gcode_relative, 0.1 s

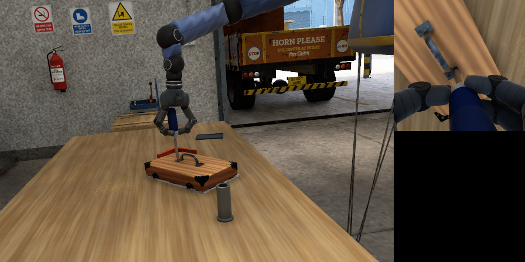R 833 73 922, 7 1 -100, 93 35 7, 16, tips 0 -20 156, 15 15 158, -15 22 158. Base. Camera 542 1303 1222, 16 -96 -23, -99 -15 -8

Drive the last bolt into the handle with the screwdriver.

G91 G1 X0.0 Y0.0 Z0.0 A0.0 B0.0 C0.0 S0.4
